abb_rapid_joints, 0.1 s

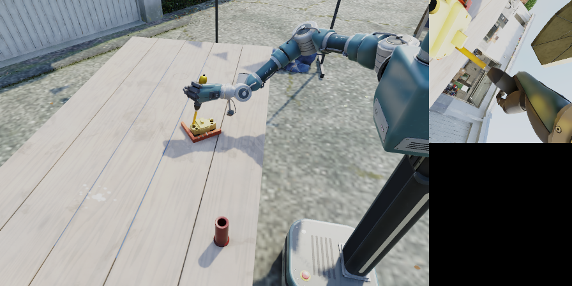R joints 76 50 -111 84 -65 -44 66, 727 -234 939, 93 -35 6, 35 93 10, 0, tips 12 46 121, 17 53 124, 6 40 73, -10 40 71, -24 38 68. Torso joints 671. Base. Camera 423 677 1538, 15 -71 -69, -98 -20 -1
MoveAbsJ [75.7,49.8,-111.2,84.0,-65.0,-43.8,66.0], vmax, fine, tool0;
g_MoveTo 0.0;
Set_thumb [11.5,46.3,121.5];
Set_index [16.9,52.6,124.2];
Set_middle [5.9,39.7,72.7];
Set_ring [-10.3,39.9,71.1];
Set_little [-23.9,37.8,68.5];
Set_torso [671.0];
Set_base [0.0,0.0,0.0];

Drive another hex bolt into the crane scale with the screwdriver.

MoveAbsJ [73.5,48.9,-111.7,82.1,-68.8,-47.0,67.8], vmax, fine, tool0;
g_MoveTo 0.3;
Set_thumb [18.9,72.9,106.8];
Set_index [22.9,24.9,107.7];
Set_middle [6.3,40.1,69.6];
Set_ring [-10.4,40.1,66.8];
Set_little [-20.9,39.2,59.7];
Set_torso [670.1];
